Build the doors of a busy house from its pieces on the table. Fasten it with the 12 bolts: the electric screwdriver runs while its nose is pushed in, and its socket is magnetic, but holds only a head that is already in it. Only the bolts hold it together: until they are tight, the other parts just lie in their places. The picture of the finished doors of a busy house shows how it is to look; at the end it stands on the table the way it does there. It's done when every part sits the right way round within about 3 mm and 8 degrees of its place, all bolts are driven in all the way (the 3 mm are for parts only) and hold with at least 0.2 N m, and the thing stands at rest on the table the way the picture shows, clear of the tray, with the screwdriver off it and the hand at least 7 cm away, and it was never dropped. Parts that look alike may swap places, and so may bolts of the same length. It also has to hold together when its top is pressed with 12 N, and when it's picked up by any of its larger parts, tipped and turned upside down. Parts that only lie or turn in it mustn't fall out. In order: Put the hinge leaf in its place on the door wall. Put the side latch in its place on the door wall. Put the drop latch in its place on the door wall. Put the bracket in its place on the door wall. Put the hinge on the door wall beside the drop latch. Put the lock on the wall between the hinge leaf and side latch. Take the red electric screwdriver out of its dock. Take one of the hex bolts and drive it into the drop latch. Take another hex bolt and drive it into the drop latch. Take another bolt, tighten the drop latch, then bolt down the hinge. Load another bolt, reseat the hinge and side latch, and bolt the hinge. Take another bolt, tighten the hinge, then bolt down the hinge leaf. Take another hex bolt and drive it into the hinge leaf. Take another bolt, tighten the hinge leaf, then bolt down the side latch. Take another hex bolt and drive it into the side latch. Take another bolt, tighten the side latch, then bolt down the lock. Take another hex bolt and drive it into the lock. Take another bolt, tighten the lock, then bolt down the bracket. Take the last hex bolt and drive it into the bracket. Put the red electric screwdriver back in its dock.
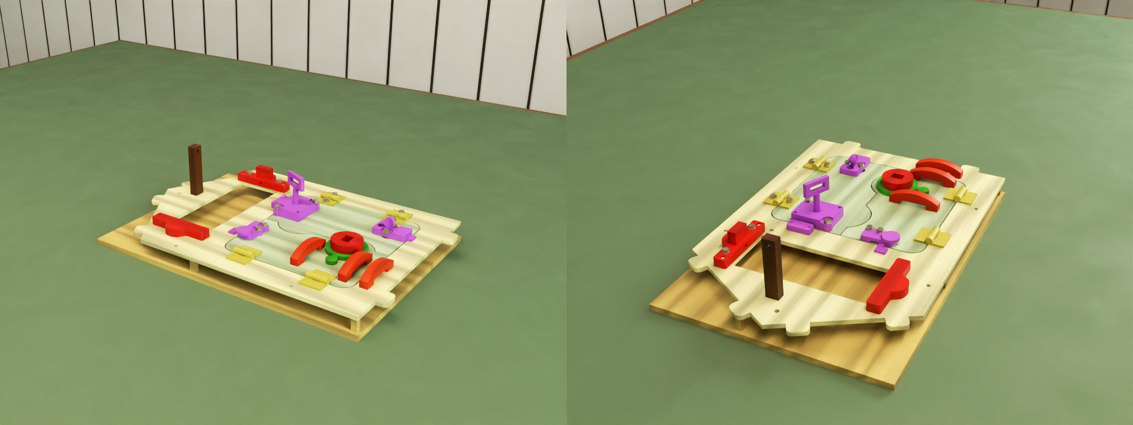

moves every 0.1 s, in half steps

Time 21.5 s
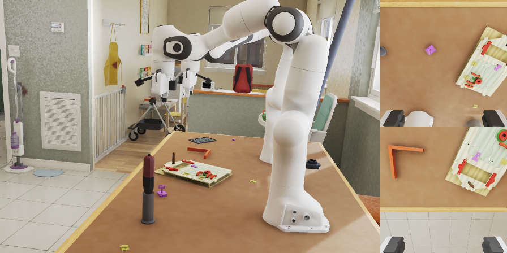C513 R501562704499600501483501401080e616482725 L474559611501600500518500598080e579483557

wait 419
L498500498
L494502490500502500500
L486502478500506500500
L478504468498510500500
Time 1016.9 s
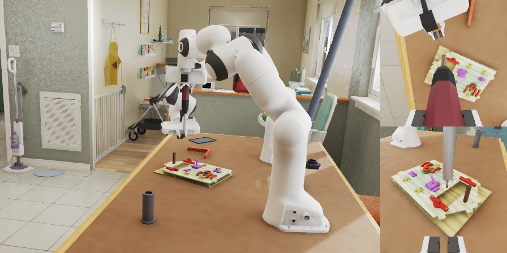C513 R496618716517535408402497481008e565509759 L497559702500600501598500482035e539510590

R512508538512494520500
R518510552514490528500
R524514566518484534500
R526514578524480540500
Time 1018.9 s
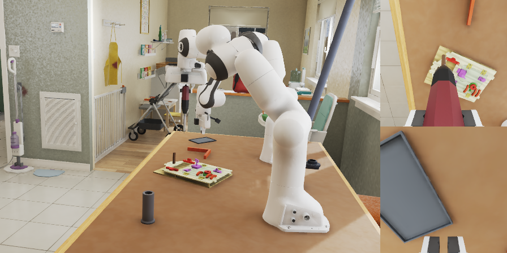C513 R525633802500600496524496403008e586495759 L497559702500600501598500482035e539510590

R514514536512484502500
R510518530506494500500
R506520520
R504524508
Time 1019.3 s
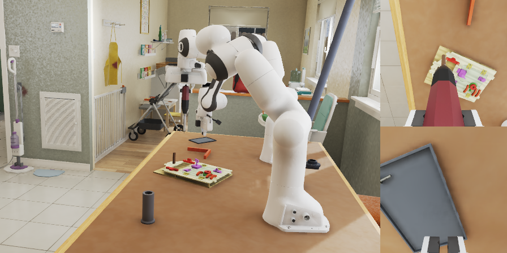C513 R527636807499600500529500404008e584497762 L497559702500600501598500482035e539510590

R502518504
R500512502
R498504502
hold
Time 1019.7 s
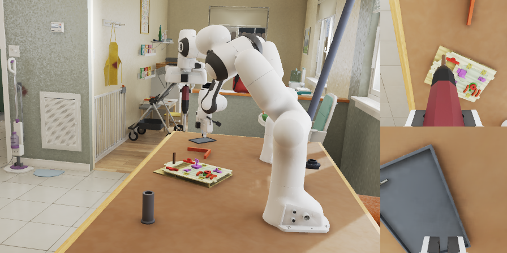C513 R527639808499600500529500404008e583499764 L497559702500600501598500482035e539510590

hold
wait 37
R500500500500496500504
R502500504500486500500
R502500510502474500500
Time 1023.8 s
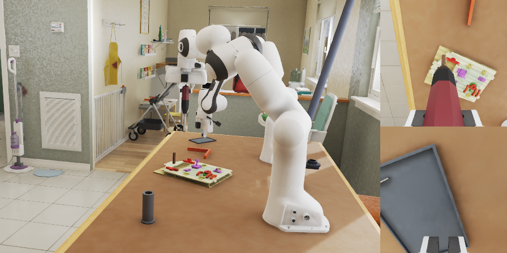C513 R527639808499600500533500406012e583499764 L497559702500600501598500482035e539510590

R504500516502460498500
R506498518502448498500
R508498520500442498500
R506500520500440498500
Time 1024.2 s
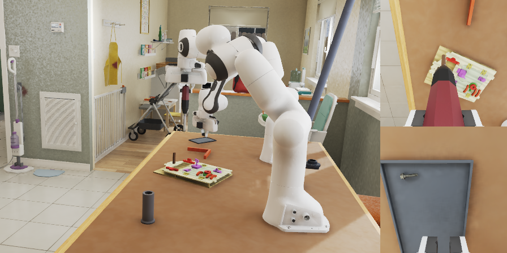C513 R528639812501600501565500424012e585499767 L497559702500600501598500482035e539510590

R506502520500438496500
R508500520502438496500
R508498522502440496500
R508500522500440496500
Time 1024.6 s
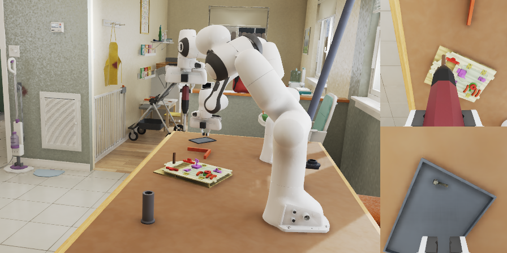C513 R530639816503600503593498463012e587500770 L497559702500600501598500482035e539510590

R508500522498438496500
R508498522498438496500
R508498522500438496500e518506520
R510500522500440496500
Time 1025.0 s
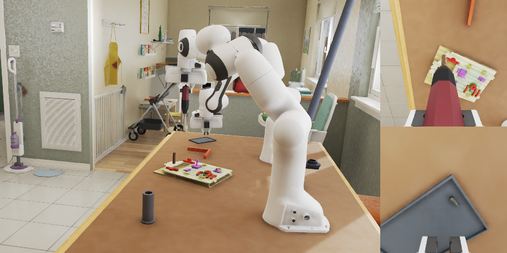C513 R532639820505600504599495510012e590501774 L497559702500600501598500482035e539510590

R508502522498444494500
R506500520498448494500
R506500516498454496500
R506500516500462498500
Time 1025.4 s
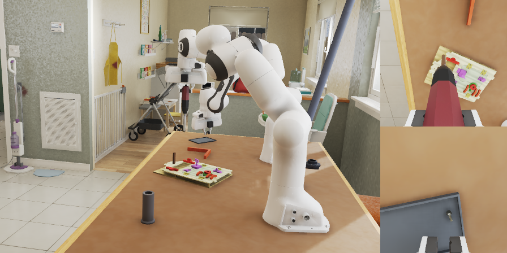C513 R534639825507600505587491549012e593503777 L497559703500600501598500482035e539510590

R504500512500470498500
R502500508498478498500
R502500506498484498500
R502502504500486498500
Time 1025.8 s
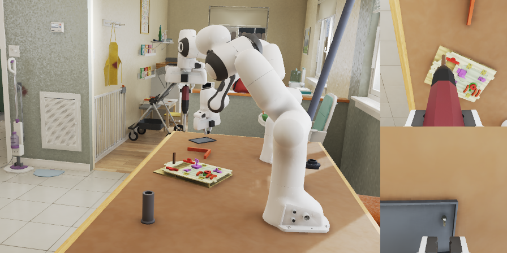C513 R534639827508600506576490565012e594503779 L497559702500600501598500482035e539510590

R502500502500490498500
R502498502500494500500
hold
hold
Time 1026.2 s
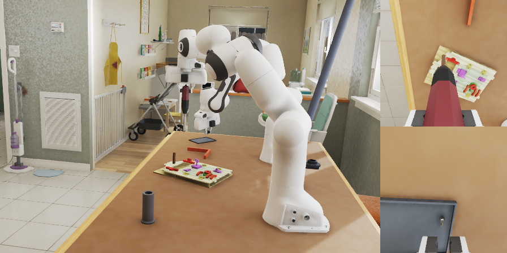C513 R535639827508599506572490569012e594503779 L497559702500600501598500482035e539510590

hold
hold
hold
hold
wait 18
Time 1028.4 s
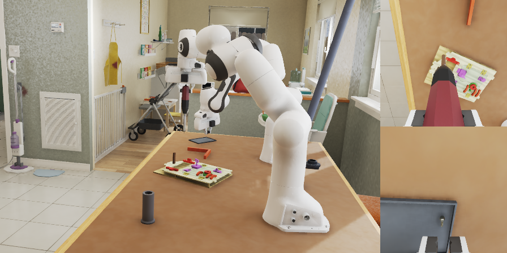C513 R535639827508600506572490569012e594503779 L497559702500600501598500482035e539510590

hold
hold
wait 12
R498504502
R498516502
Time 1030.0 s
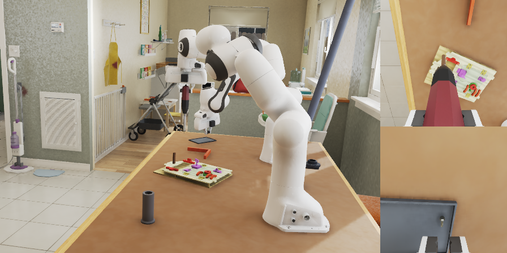C513 R535639827508600506572490569012e594504779 L497559702500600501598500482035e539510590

R498524502498502498500
R500524502
R500518502
R500514502
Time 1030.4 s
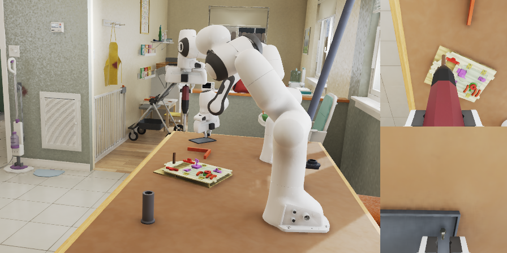C513 R535644828509599505573490568012e592507782 L497559702500600501598500482035e539510590

R498510502
hold
R500502500
R500502500
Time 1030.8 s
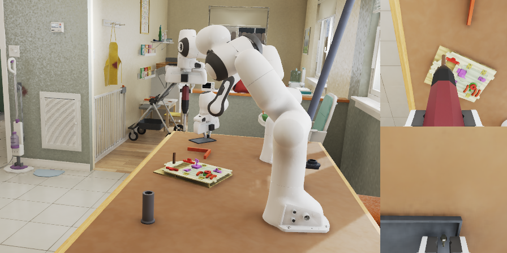C513 R534645828509599505573490568012e592508782 L497559702500600501598500482035e539510590

hold
R500502500
R500502500
hold
